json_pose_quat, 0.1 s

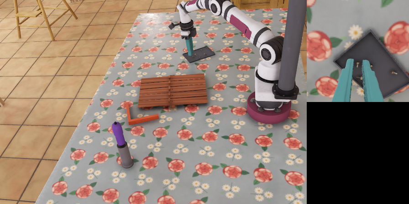R 372 -391 37, -7 2 -100, -23 -97 -1, 14. Camera 111 1071 959, 26 -73 -64, -97 -22 -14
{"arm": {"position": [0.372, -0.391, 0.037], "rotation": [0.007, -0.992, 0.118, 0.036], "gripper": 0.014}}

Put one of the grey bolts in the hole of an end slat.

{"arm": {"position": [0.373, -0.391, 0.036], "rotation": [0.006, -0.993, 0.116, 0.035]}}
